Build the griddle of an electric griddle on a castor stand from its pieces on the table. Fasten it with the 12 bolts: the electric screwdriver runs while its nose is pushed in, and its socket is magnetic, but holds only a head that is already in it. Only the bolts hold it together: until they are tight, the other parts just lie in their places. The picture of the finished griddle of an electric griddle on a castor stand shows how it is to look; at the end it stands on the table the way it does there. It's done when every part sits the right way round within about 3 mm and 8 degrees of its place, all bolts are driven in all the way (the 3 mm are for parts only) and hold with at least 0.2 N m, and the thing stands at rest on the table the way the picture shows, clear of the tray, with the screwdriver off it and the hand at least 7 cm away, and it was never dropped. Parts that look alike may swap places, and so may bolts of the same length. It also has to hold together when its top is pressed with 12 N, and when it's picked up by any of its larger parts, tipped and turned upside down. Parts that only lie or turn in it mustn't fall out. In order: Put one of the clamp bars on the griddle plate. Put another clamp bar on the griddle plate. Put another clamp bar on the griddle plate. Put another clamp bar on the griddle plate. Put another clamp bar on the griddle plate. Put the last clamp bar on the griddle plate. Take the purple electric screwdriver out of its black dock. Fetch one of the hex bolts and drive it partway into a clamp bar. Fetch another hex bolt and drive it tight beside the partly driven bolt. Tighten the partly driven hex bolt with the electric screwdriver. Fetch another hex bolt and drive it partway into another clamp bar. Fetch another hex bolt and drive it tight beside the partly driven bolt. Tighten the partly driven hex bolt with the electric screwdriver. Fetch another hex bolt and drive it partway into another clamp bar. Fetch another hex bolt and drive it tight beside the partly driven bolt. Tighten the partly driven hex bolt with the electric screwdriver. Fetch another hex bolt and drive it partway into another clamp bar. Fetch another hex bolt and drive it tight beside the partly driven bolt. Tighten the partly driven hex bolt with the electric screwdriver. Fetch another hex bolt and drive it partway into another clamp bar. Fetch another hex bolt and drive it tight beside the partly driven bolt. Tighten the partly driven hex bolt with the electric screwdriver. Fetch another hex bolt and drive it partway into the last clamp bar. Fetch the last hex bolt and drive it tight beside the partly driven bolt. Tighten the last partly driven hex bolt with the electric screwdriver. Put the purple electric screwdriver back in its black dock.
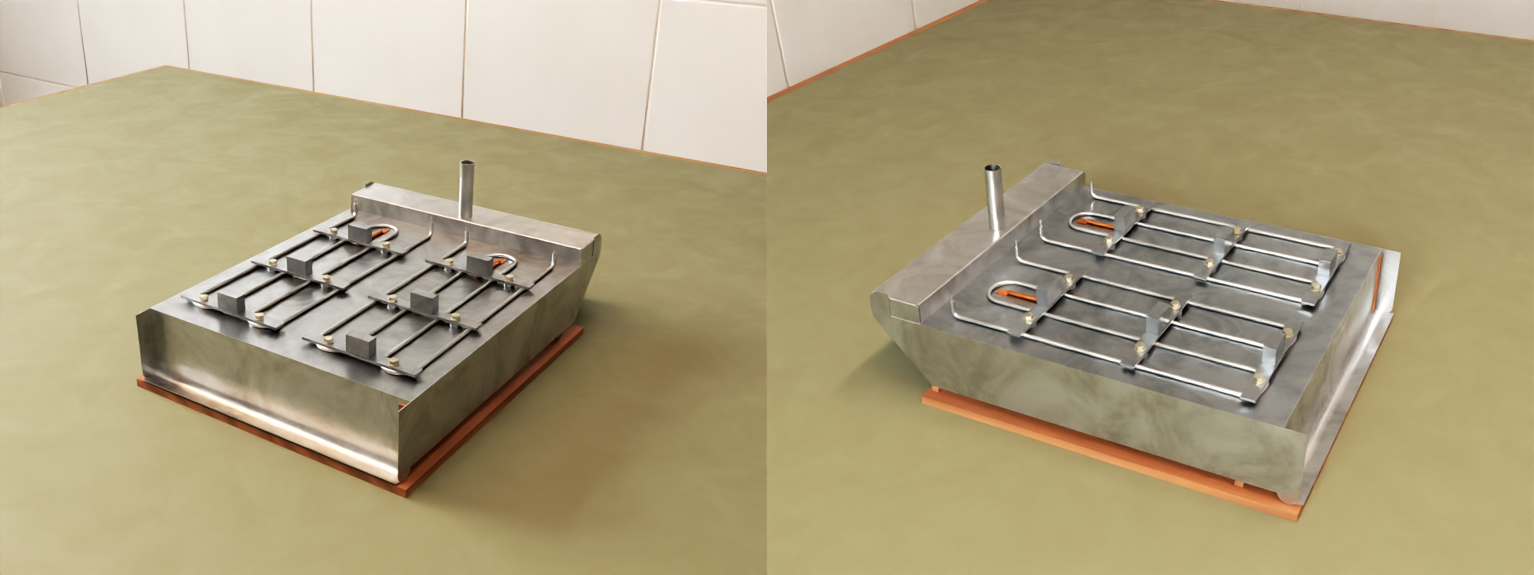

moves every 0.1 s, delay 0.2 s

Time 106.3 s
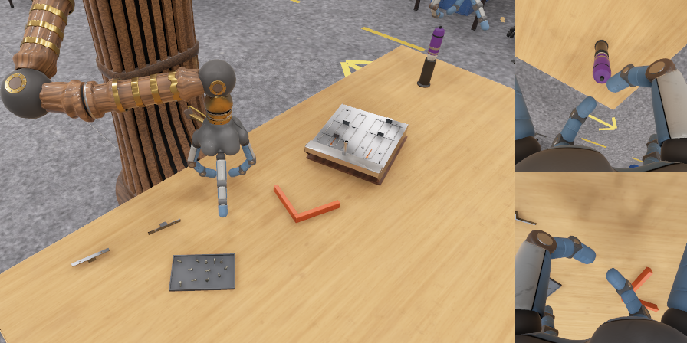C543 R477699455499600499600501508029t500476663i646500658m500525663r354500657e373636456 L656656604500600500418500443029t500524663i646500657m500476663r354500658e580603673

R461505473500493500500
R462505473500493500500e471489504
R464505474500493500500
R463505473500494500500
R462506472500494500500
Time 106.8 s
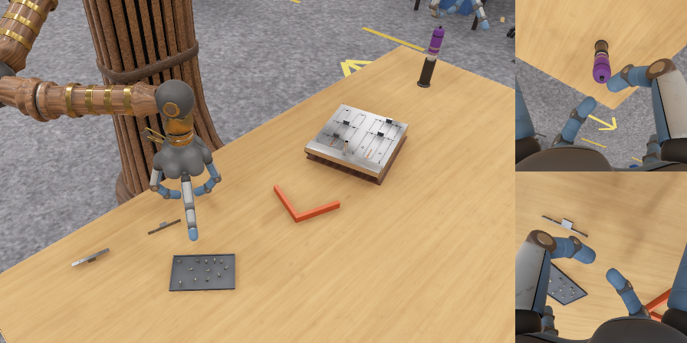C543 R456702440499600499597501522029t500476663i646500658m500525663r354500657e354630458 L656656604500600500418500443029t500524663i646500657m500476663r354500658e580603673

R460506471500493500500
R460506470500493500500e479488505
R461506471500493500500
R462506473500493500500
R462506473500493500500
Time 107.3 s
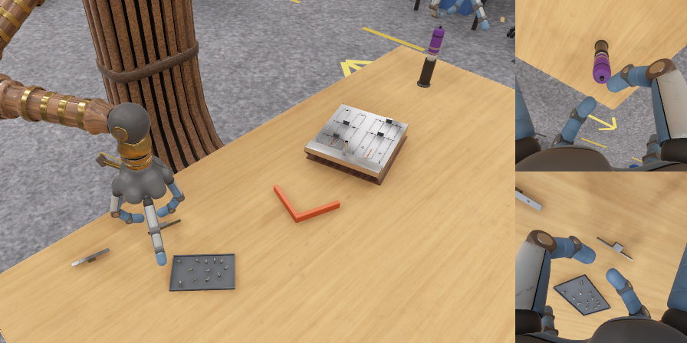C543 R436705424500600500594500535029t500476663i646500658m500525663r354500657e339625463 L656656604500600500418500443029t500524663i646500657m500476663r354500658e580603673

R461507472500493500500
R462507473499493500500e488491503
R464507475499494500500
R472505480499495500500
R482503486500497500500
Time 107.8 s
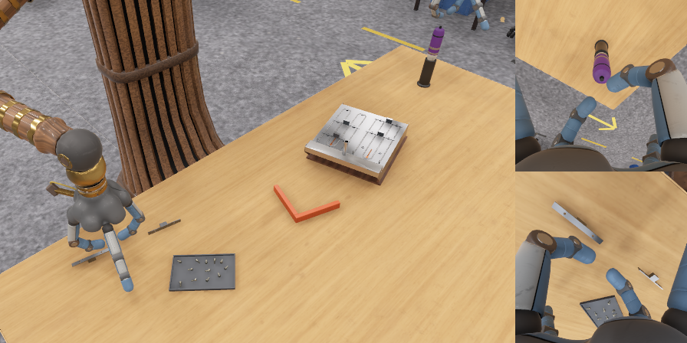C543 R415710409500600501588500548029t500476663i646500658m500525663r354500657e329621466 L656656604500600500418500443029t500524663i646500657m500476663r354500658e580603673

R490501493
R496499498499499501500
hold
hold
hold
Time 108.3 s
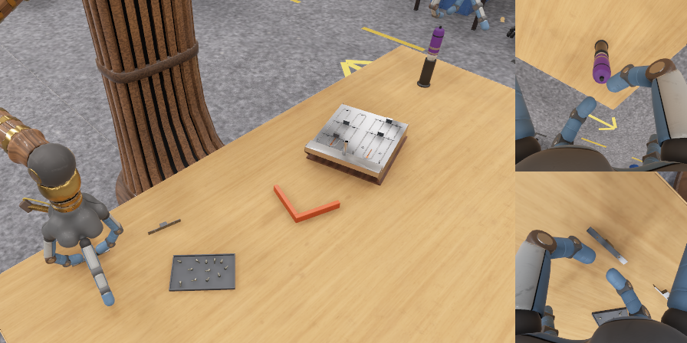C543 R406711402500600501585500553029t500476663i646500658m500525663r354500657e327619467 L656656604500600500418500443029t500524663i646500657m500476663r354500658e580603673

hold
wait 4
R499501501t500498500m500502500
R499503500
R500506500
R501509500
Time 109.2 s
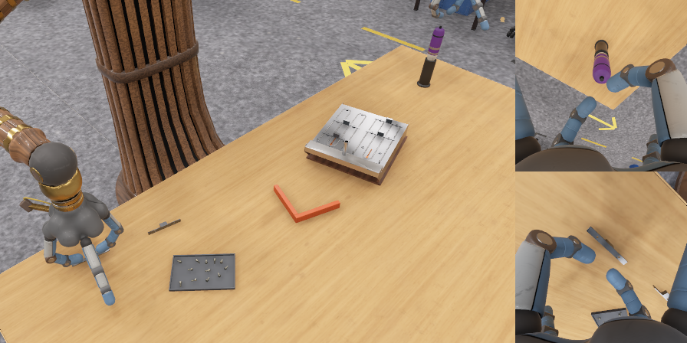C543 R406712402499600500585501553031t500475663i646500658m500525663r354500657e327619467 L656656604500600500418500443029t500524663i646500657m500476663r354500658e580603673

R501512501
R500513501
R499511502
R497507503
R496504504
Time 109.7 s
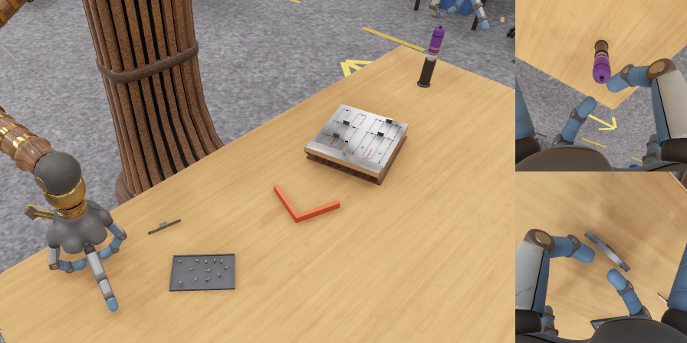C543 R406718402499600500585501553033t500474663i646500658m500526663r354500657e329622468 L656656604500600500418500443029t500524663i646500657m500476663r354500658e580603673

R496501504
R496499505
R496499505
R497500505e498498500
R497501506
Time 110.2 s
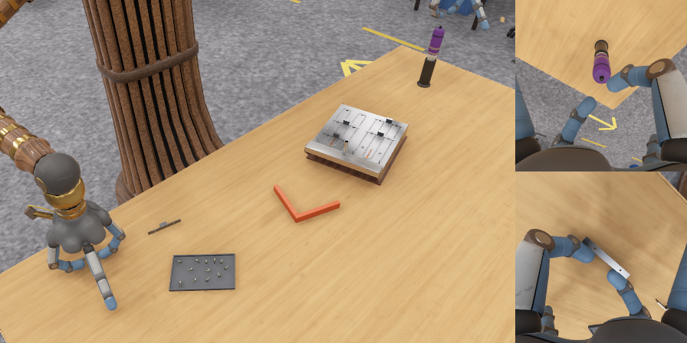C543 R404719404499600500585501553033t500474663i646500658m500526663r354500657e327623469 L656656604500600500418500443029t500524663i646500657m500476663r354500658e580603673

R496502506
R496501505
R497501505
R497500506
R497499506
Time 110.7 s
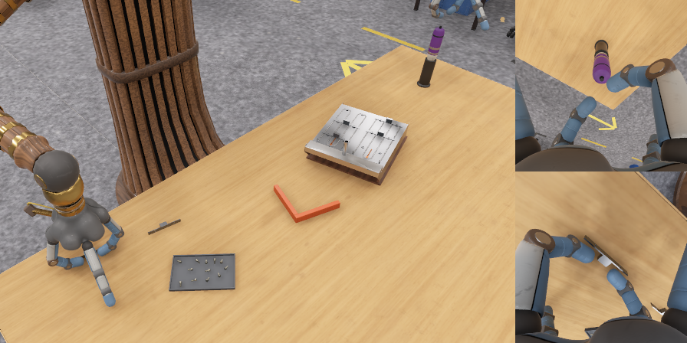C543 R403720407499600500585501553033t500474663i646500658m500526663r354500657e325623471 L656656604500600500418500443029t500524663i646500657m500476663r354500658e580603673

R496498505
R496498505
R496497505
R497496505
R498497503
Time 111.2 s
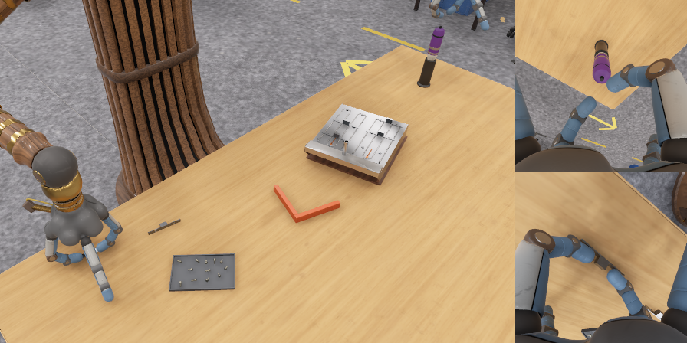C543 R401720410499600500585501553033t500474663i646500658m500526663r354500657e323623473 L656656604500600500418500443029t500524663i646500657m500476663r354500658e580603673

R498498502
hold
hold
hold
hold
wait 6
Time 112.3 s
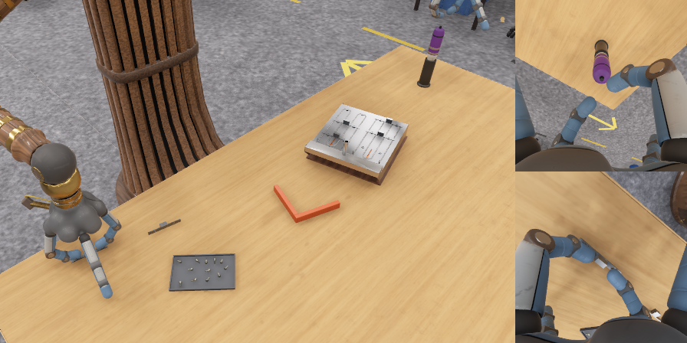C543 R401718411499600500585501553033t500474663i646500658m500526663r354500657e322623474 L656656604500600500418500443029t500524663i646500657m500476663r354500658e580603673

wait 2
R498500501
Rt500505500m500495500
hold
Rt500505500m500495500
Rt500505500m500495500
Rt500505500m500495500
Rt500505500m500495500
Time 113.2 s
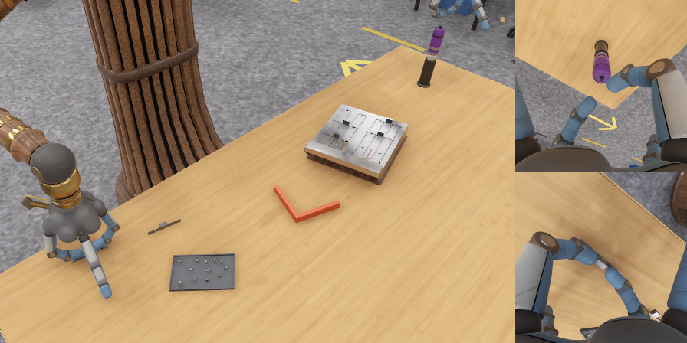C543 R400719411499600500585501553022t500479663i646500658m500521663r354500657e321623474 L656656604500600500418500443029t500524663i646500657m500476663r354500658e580603673

Rt500505500m500495500
Rt500500499m500495500
Rt500501499i499500500m500498498r500500501
Rt500503497i495500504m500496496r504500504
Rt500503498i492500506r507500506
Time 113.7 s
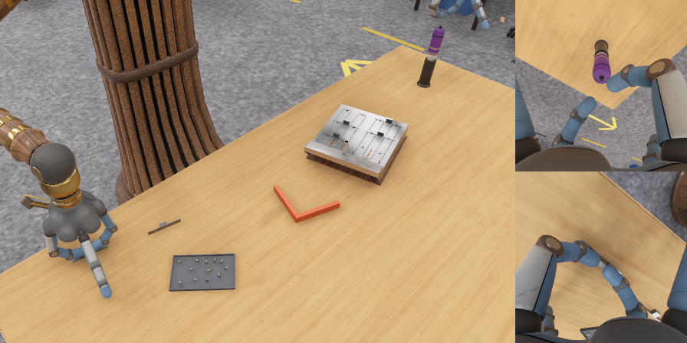C543 R400718411499600500585501553013t500484663i646500658m500516664r354500657e321623474 L656656604500600500418500443029t500524663i646500657m500476663r354500658e580603673

Rt500503498i493500506r508500506
Ri492500506r508500506
Rt500503499i492500505r508500506
Ri492500505r508500505
Ri494500504r508500505
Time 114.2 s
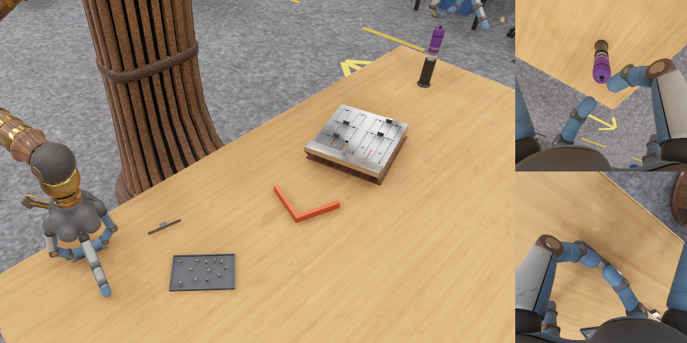C543 R400718411499600500585501553012t500485662i636500666m500516662r364500665e321623474 L656656604500600500418500443029t500524663i646500657m500476663r354500658e580603673

Ri496500503m500496498
R499499501i497500502r503500502
R499496501
R501492502500501499500
R504488503i499500501
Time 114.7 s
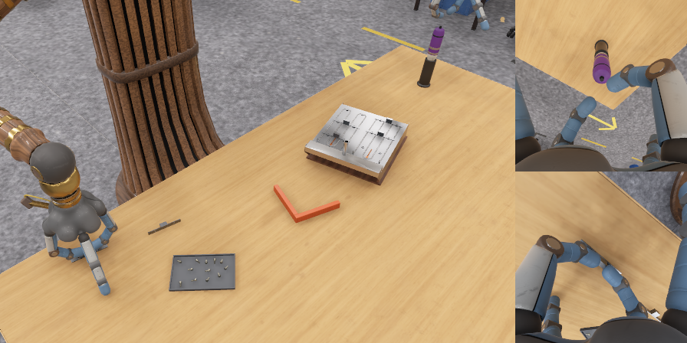C543 R400718411499600500585501553011t500485663i628500671m500516663r373500671e321623474 L656656604500600500418500443029t500524663i646500657m500476663r354500658e580603673

R511486508500502500500
R520486514500504500500
R529488521500505500500e511501491
R536490526500506500500
R538490528500506500500
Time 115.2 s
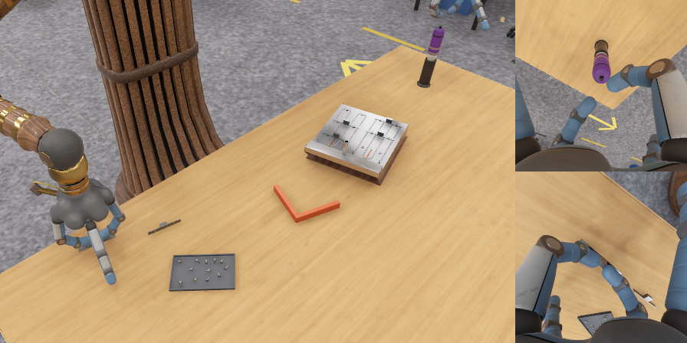C543 R407712416500600500587501549011t500485663i627500672m500516663r373500671e322622474 L656656604500600500418500443029t500524663i646500657m500476663r354500658e580603673

R538491528500506500500
R538491528501506500500
R539491529501507500500
R539491529500507500500
R539492531500507500500e529509488
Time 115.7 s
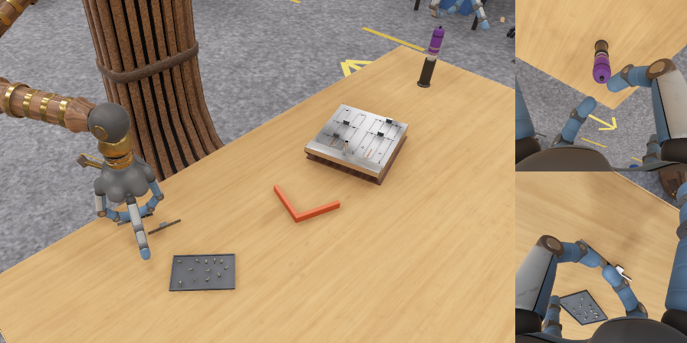C543 R428707430499600499592501538011t500485663i626500672m500516663r373500671e330626469 L656656604500600500418500443029t500524663i646500657m500476663r354500658e580603673

R539492531500507500500
R539493530500507500500
R539493530500507499500
R539493529500507499500
R539492529500507500500
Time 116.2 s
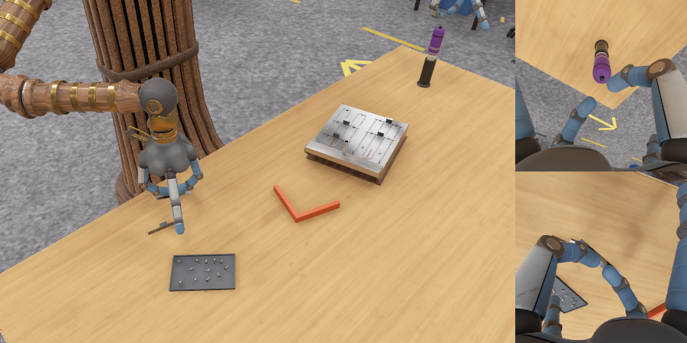C543 R451702446499600499597502524011t500485663i626500672m500516663r373500671e346632463 L656656604500600500418500443029t500524663i646500657m500476663r354500658e580603673

R540491530500507500500e543508491
R540493532500507500500
R540494531500507499500
R540495531500507499500e545497490
R540494531500507499500e548488486
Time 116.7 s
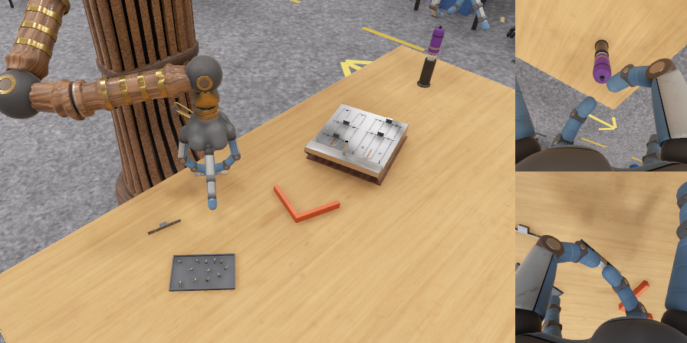C543 R473698463498600499599502510011t500485663i626500672m500516663r373500671e368638459 L657656604500600500418500443029t500524663i646500657m500476663r354500658e580603673

R541495530500507500500
R541496530500507499500t500503498m500497498
R541496530500507499500e549504507
R541497530500507499500e550497505
R541497530500507499500e551486500
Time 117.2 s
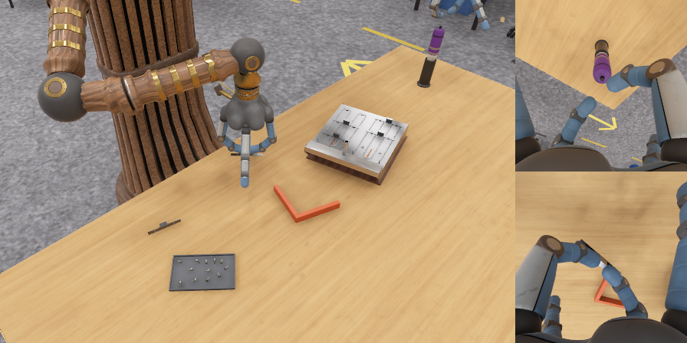C543 R497696479498600498600502496011t500485663i626500672m500516663r373500671e394638456 L657656604500600500418500443029t500524663i646500657m500476663r354500658e580603673

R541497531500507499500e550487503
R540496531500507499500
R539497530500507499500
R539497530499507498500e545498518
R539497530499507498500
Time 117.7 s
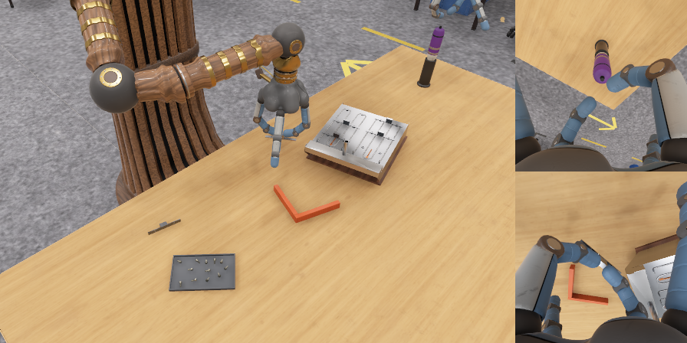C543 R520695496498600499598502482011t500485663i626500672m500516663r373500671e422634459 L657656604500600500418500443029t500524663i646500657m500476663r354500658e580603673

R541498531500507499500
R543499531500508499500e546494526
R543500531500508498500t500502498
R541500529500507498500
R540499529499507498500e541489531
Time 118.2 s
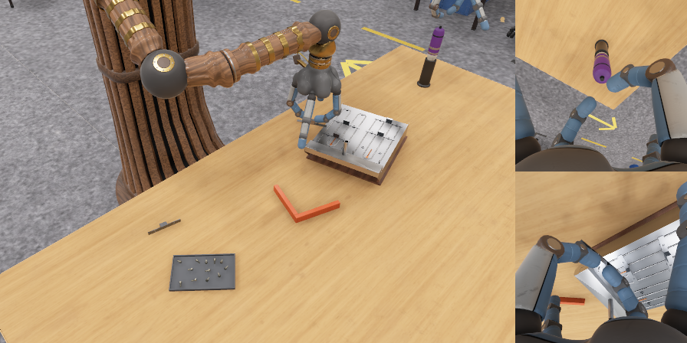C543 R544694513497600498595502468011t500485663i626500672m500516663r373500671e448632471 L657656604500600500418500443029t500524663i646500657m500476663r354500658e580603673

R541498529499507498500
R540499529500507498500
R539501529500507498500e537486538
R534502524499506498500
R527504519499505498500m500496498
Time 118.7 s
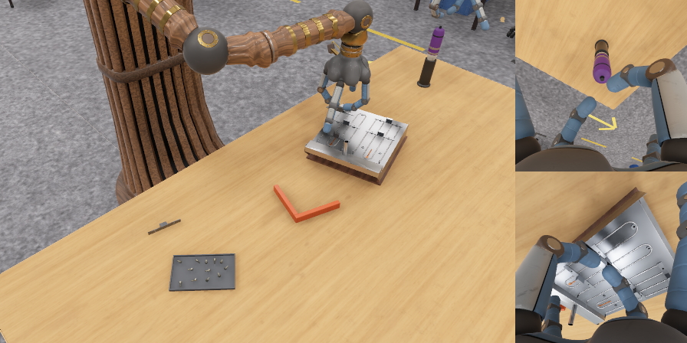C543 R567695529497600498589502455011t500485662i626500672m500516663r373500671e470627488 L657656604500600500418500443029t500524663i646500657m500476663r354500658e580603673

R517504512
R509503505500501498500
hold
R499500498
R499499499m500496497
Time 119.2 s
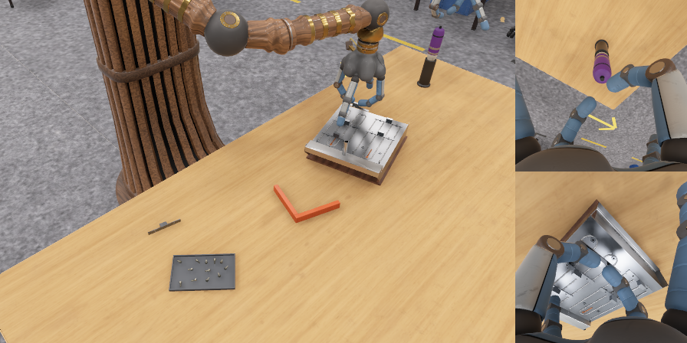C543 R579697537498600497586500449011t500485662i626500672m500516663r373500671e481622502 L657656604500600500418500443029t500524663i646500657m500476663r354500658e580603673

hold
hold
hold
hold
hold
Rt500502499
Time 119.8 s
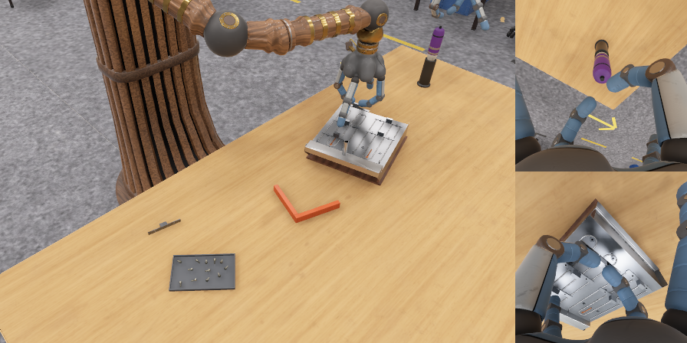C543 R579697537499600497586500449011t500485662i626500672m500516663r373500671e481623502 L657656604500600500418500443029t500524663i646500657m500476663r354500658e580603673

hold
hold
R499501500
R499503501
R499505503
R499507503
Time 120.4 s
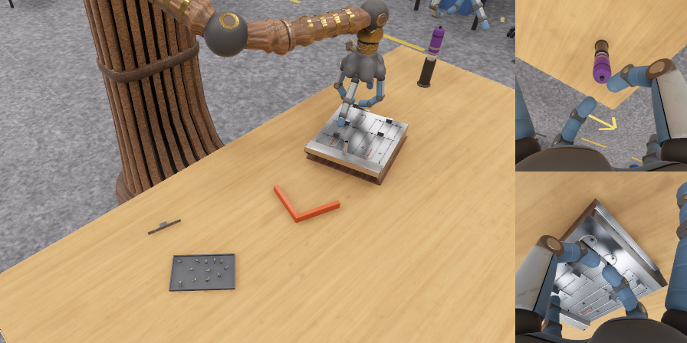C543 R579698537499600497586500449011t500485663i626500672m500516663r373500671e481623502 L657656604500600500418500443029t500524663i646500657m500476663r354500658e580603673

R500507503
R500506502
R500504501
R499502501
R498501500
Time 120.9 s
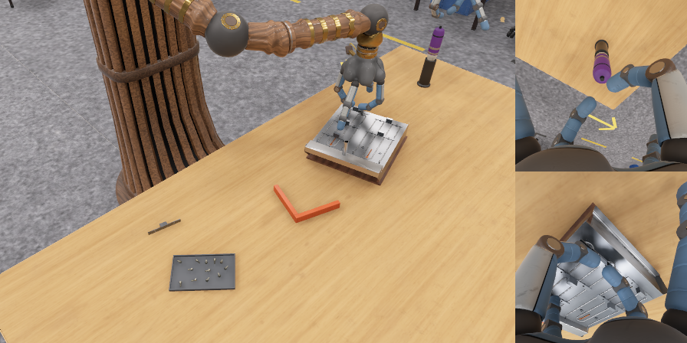C543 R579702538499600497586500449011t500485663i626500672m500516663r373500671e482624504 L657656604500600500418500443029t500524663i646500657m500476663r354500658e580603673

hold
hold
hold
hold
hold
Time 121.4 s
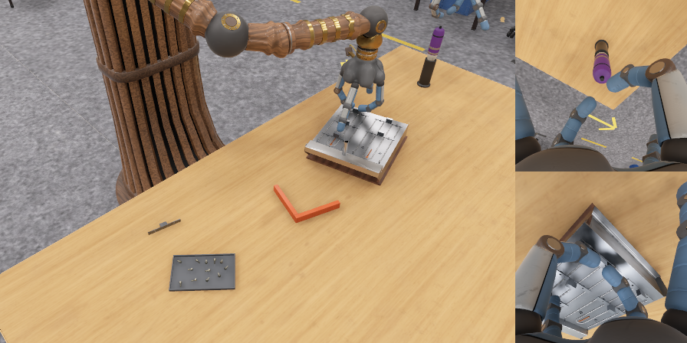C543 R580703538499600497586500449011t500485663i626500672m500516663r373500671e481625505 L656656604500600500418500443029t500524663i646500657m500476663r354500658e580603673

hold
Rm500497498 L498498500
Rt500501500m500499500 L498495500
Rt500499500m500501500 L499491500
Rt500498500m500502500 L499488500
Rt500497500m500503500 L498488500e503492498
R499498501t500493500i508500495m500507500r492500495 L498489500
R499496501t500492500i513500491m500507500r487500491 L498490500
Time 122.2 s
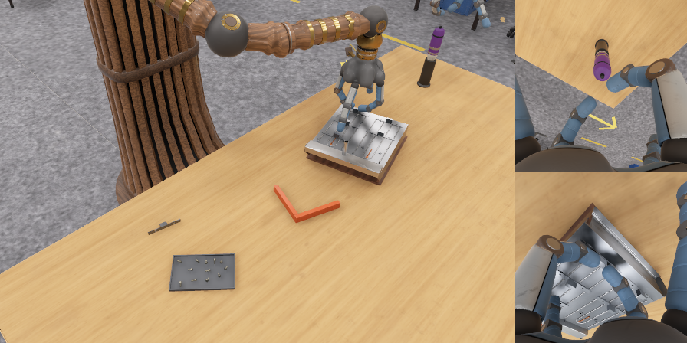C543 R580703538499600497586500449012t500484663i626500672m500516663r373500671e481625505 L657653604500600500418500443029t500524663i646500657m500476663r354500658e580602673

R499491500i515500489r486500490 L498493500
R498486499i511500491r489500492e504490500
R498478500i507500494r493500494
R498474501i504500496r496500497
R498479501i503500498
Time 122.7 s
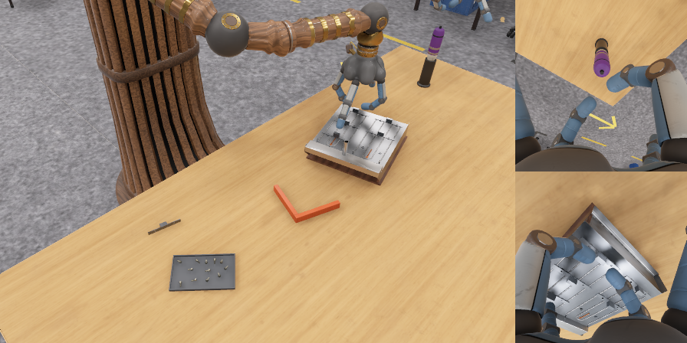C543 R580700538499600497586500449029t500476663i641500661m500524663r358500661e482623504 L656649604500600500418500443029t500524663i646500657m500476663r354500658e580599673

R499486500r496500496
R499493500r497500497
hold
Rr497500497
hold
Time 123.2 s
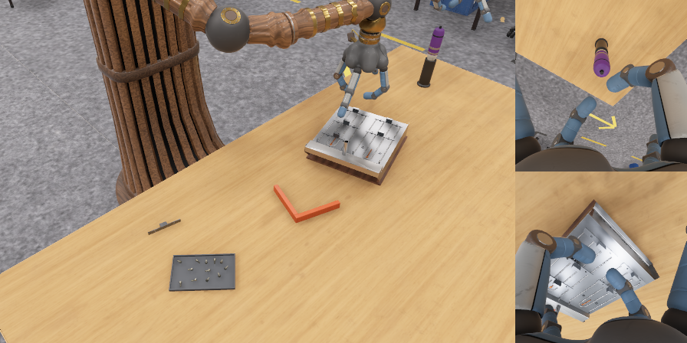C543 R580691538499600497586500449029t500476663i646500657m500524663r356500660e482620502 L656650604500600500418500443029t500524663i646500657m500476663r354500658e580599673

hold
Rr496500496 B500495500
B500481500
B500466501
B500456502
B500455501
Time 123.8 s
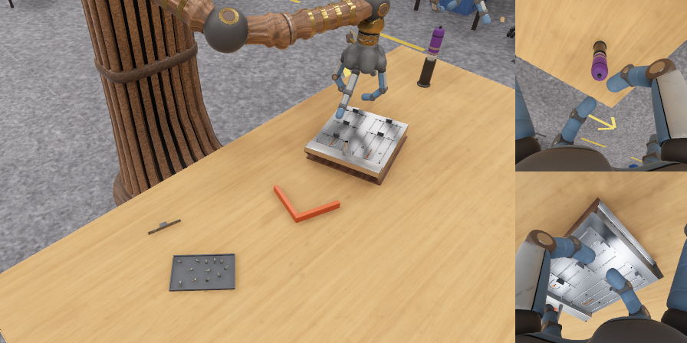C543 R577691536498600497586500449029t500476663i646500658m500524663r357500660e480620500 L654651601499600499418499443029t500524663i646500657m500476663r354500658e578599671

B500463500
B500478500
hold
hold
hold
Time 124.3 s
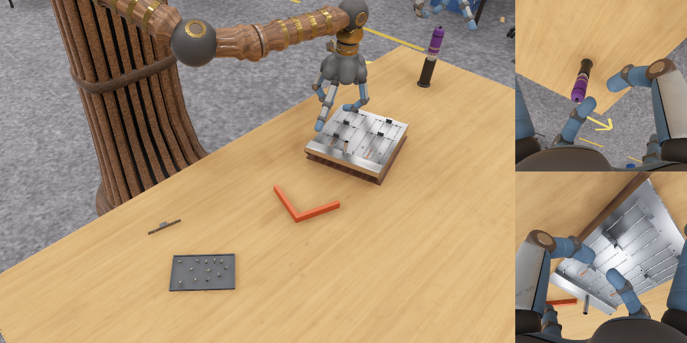C543 R562690521499600498586500449029t500476663i646500658m500524663r357500660e466620486 L638649587500600501418501443029t500524663i646500657m500476663r354500658e563599658

hold
hold
hold
R498499499
hold
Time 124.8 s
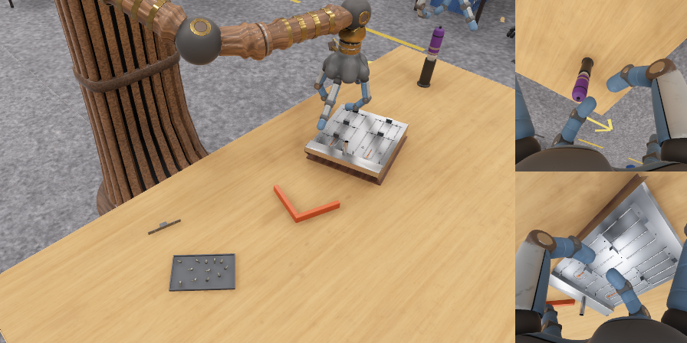C543 R563690523499600497586500450029t500476663i646500658m500524663r357500660e466620486 L639649589500600500418500443029t500524663i646500657m500476663r354500658e563599658

hold
hold
hold
hold
hold
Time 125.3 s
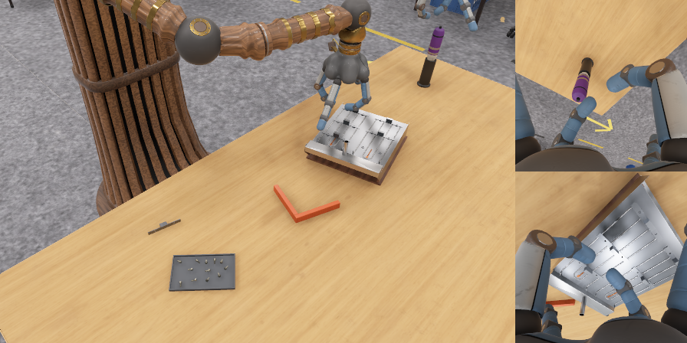C543 R563691523499600497586500450029t500476663i646500658m500524663r357500660e466620486 L640650589500600500418500443029t500524663i646500657m500476663r354500658e563599658

hold
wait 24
R498499500
R493499497 L494500497500502500500
R487498493 L489501492500504500500e501497499
R478497487 L480504485500508500500e501492502
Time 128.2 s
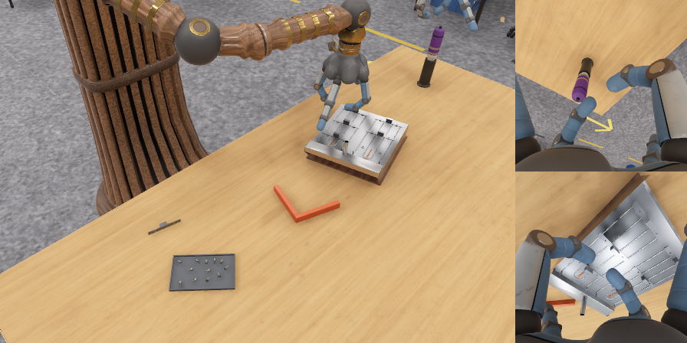C543 R563691523499600497586500450029t500476663i646500658m500524663r357500660e466620486 L640650589500600500418500443029t500524663i646500657m500476663r354500658e563599658

R469496482 L471506478500513500500
R462497477 L465509474500516500500e499507498
R457497473 L462511471500516500500
R455497473e466513469 L462512471500517500500
R455497473 L463512471499517501500e501510492
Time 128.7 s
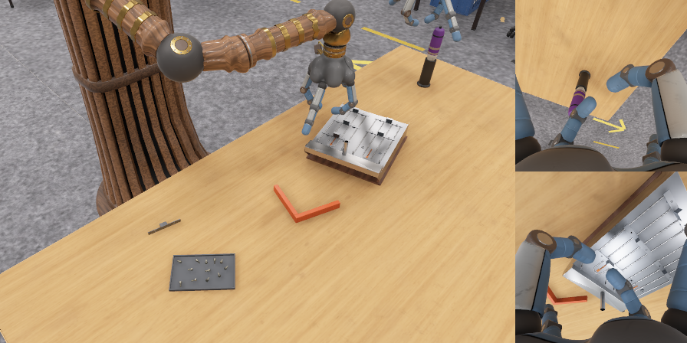C543 R550689515500600497586499449029t500476663i646500658m500524663r357500660e455626474 L628653580500600500409501459029t500524663i646500657m500476663r354500658e563599660

R456497473 L465510472499517501500
R456496472e465504472 L466508472500516501500
R457496473e467493468 L464508472500516501500
R458495474e468487468 L462508471500517501500
R457496475e466484469 L461509471500517500500
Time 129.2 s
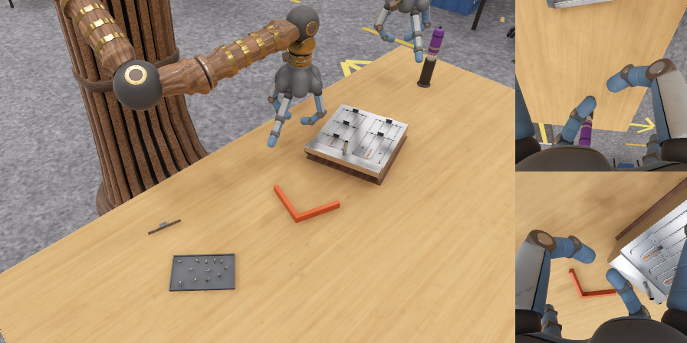C543 R526688500500600497586498450029t500476663i646500658m500524663r357500660e433632457 L609659564501600500400501490029t500524663i646500657m500476663r354500658e563604657

R454497473e461490473 L462512470500517500500
R453497471 L462513471499517501500
R453497471e456487475 L461512472499517501500e504507480
R453497472e456479475 L462511472500517500500
R452496474 L462510470500517500500
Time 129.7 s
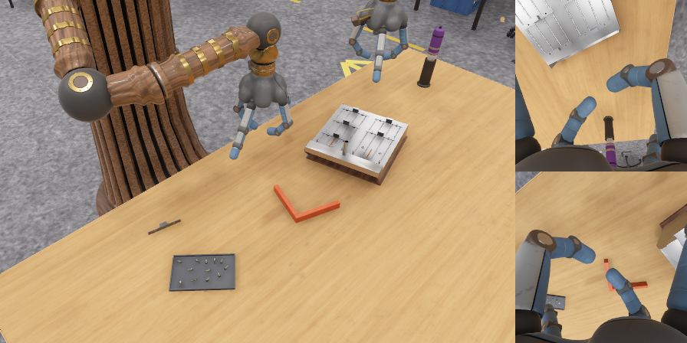C543 R503686486500600497586498450029t500476663i646500658m500524663r357500660e410628441 L588666548500600500403500523029t500524663i646500657m500476663r354500658e564609649

R453496476e453496488 L461510470500517501500
R456496475 L461510470500517501500
R457496474 L461510471499518500500e504505470
R455496473e451493495 L460510471499518500500
R455495473 L461510472500517500500
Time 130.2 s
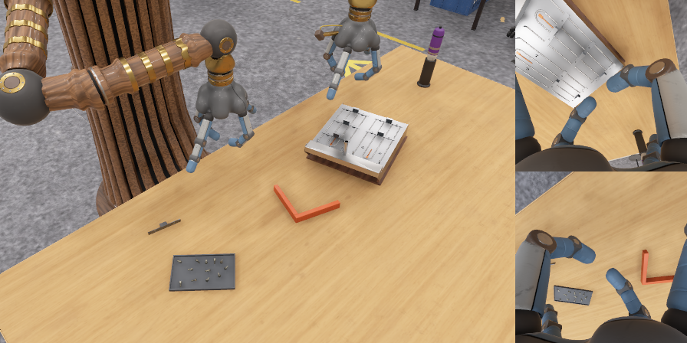C543 R478684472500600497586499450029t500476663i646500658m500524663r357500660e383623432 L567672532500600501415500553029t500524663i646500657m500476663r354500658e566612635

R456495472 L461510472500517500500
R456496472e450490503 L463510472499516500500e500504466
R455497473 L465510473499516501500
R457498475 L465511473500516501500
R459498476e456490509 L464512473500517500500
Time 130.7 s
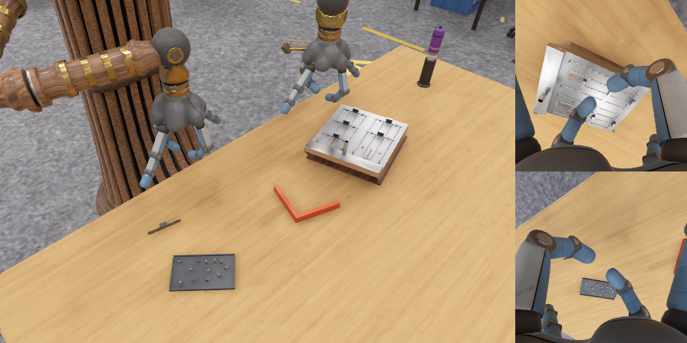C543 R454682457500600497586499450029t500476663i646500658m500524663r357500660e354619432 L546678516501600500437500578029t500524663i646500657m500476663r354500658e567614618

R458497475 L463512473499517500500
R456496475 L463512473499517500500e494502462
R455495474 L463511472499517500500
R455495474 L463511471499517500500
R457495475e462486518 L462511471500517500500e487502458
